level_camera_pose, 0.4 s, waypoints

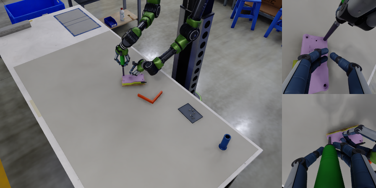R -137 1073 1325, -2 100 1, 100 2 -9, 19, tips 0 -19 145, 12 17 145, -12 18 146. L -70 1151 1327, -63 72 28, 2 -34 94, 4, tips 0 11 145, 12 -10 147, -12 -10 147. Base. Camera 1995, 0 73 69, 100 0 0
R466768581498600501600502491019t500500500i500500500m500500500 L482788582437572528502466594004t500500500i500500500m500500500 B500500500

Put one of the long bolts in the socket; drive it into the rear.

R466770582498600501600502491004t500528486i500479491m500476489 Lm500500499
